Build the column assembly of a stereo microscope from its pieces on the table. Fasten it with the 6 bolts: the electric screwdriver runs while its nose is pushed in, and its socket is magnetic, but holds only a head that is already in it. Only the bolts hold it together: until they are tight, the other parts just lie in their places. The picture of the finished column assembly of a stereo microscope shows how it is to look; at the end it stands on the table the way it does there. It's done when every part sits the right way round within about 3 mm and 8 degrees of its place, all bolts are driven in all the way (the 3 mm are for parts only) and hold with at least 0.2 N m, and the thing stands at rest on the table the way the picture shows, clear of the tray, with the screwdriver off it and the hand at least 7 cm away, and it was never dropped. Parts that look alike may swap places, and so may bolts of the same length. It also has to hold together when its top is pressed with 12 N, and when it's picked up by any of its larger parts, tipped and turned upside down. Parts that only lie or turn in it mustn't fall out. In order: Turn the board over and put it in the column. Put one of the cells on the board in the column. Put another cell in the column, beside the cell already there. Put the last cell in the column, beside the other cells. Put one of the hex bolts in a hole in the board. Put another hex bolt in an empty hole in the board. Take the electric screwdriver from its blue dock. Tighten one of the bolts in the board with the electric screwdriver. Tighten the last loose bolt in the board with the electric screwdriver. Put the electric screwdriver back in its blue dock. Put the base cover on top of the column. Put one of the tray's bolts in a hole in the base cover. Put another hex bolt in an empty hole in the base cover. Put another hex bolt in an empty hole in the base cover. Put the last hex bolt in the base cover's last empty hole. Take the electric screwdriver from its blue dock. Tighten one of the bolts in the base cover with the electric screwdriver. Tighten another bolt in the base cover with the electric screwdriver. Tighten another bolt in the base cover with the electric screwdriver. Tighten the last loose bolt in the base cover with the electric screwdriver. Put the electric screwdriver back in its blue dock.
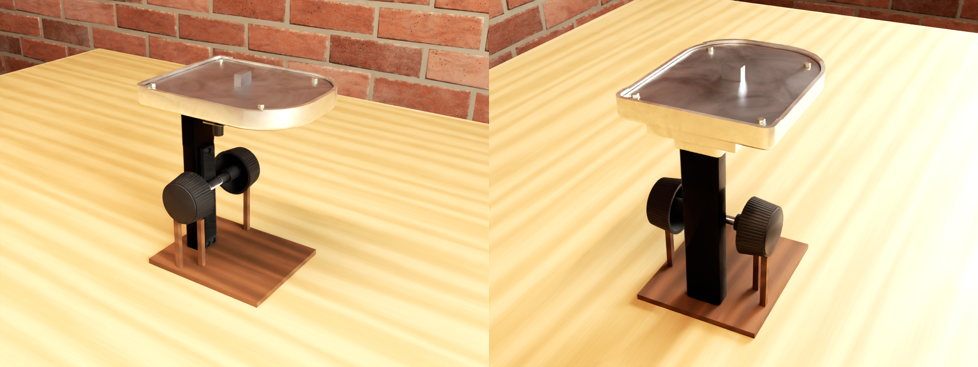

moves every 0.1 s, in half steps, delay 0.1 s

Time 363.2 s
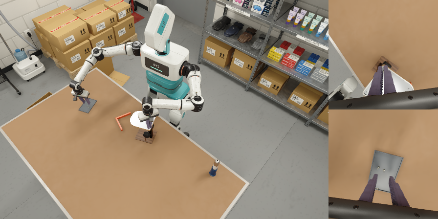C553 R336898572506598517403502524036e372805618 L474849477500600499410499456005e549788480

hold
hold
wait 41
L500502500
L500504500
L500506500
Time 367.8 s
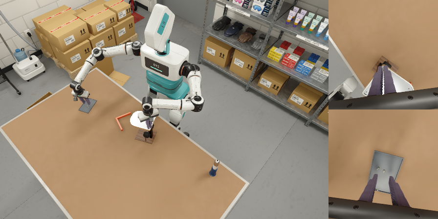C553 R336898572506598516403502524036e372805618 L474849477500600499410499456005e549788480

L498508502
L499510504
L498510502
L498510502
hold
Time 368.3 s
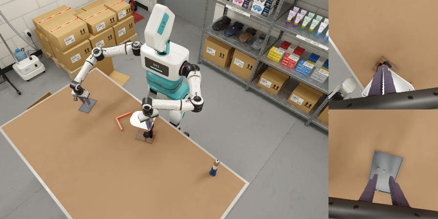C553 R336898572506598516403502524036e372805618 L474851477500600499410499456005e549789480

L500504500
L500502500
L500502500
L500502500
L502502500
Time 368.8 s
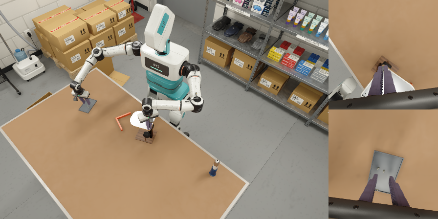C553 R336898572506598516403502524036e372805618 L474852477500600499410499456005e549789480

hold
hold
L500502502
hold
L500502500
hold
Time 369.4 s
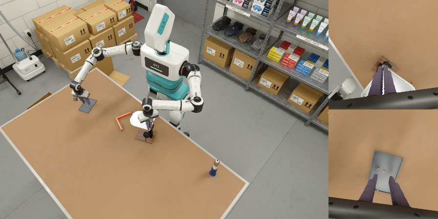C553 R336898572506598516403502524036e372805618 L474853478500600499410499456005e549790480

hold
L500502500
hold
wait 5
L500502500
hold
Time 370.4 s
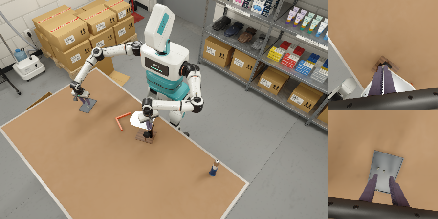C553 R336898572506598516403502524036e372805618 L474853478500600499410499456005e549790480

L500502500
L498502500
hold
hold
L500502500
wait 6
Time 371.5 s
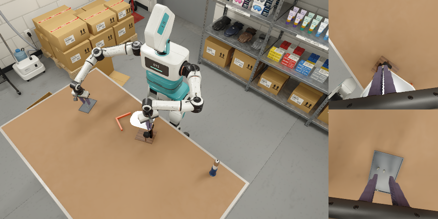C553 R336898572506598516403502524036e372805618 L474853478500600499410499456005e549790480

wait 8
R500502500500500500474
R500504500
R500506500500498500500
R500510500500496500500
R498514502
R498516502500498500500
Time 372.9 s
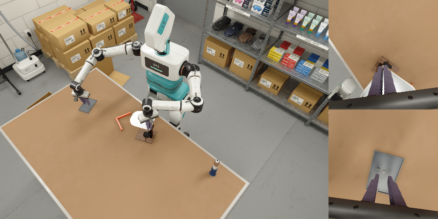C553 R336900572505598516402502522009e372806618 L474853478500600499410499456005e549790480

R498518502500496500500
R500516500
R500510498
R500508498
R500506500
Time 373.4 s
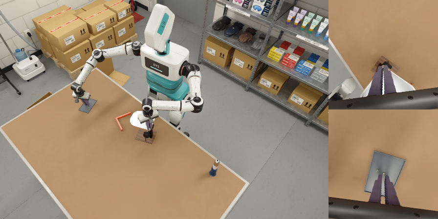C553 R336904572505598517402502520009e372808617 L474853478500600499410499456005e549790480

R500504500
R502502500
R502502498
R500502498
hold
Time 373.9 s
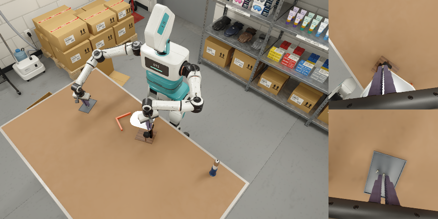C553 R336905572505598517402502520009e372808616 L474853478500600499410499456005e549790480

hold
R500502500500500500503
R500502500500500500503
R500502500500500500503
R500502500500500500503
R500502500500500500503
R498502500500500500495
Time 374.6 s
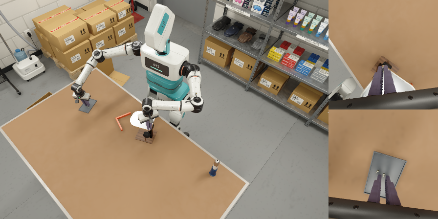C553 R336905572505598517402501520012e372808616 L474853478499600499410499456005e549790480

hold
hold
hold
hold
hold
R502502500500500500495
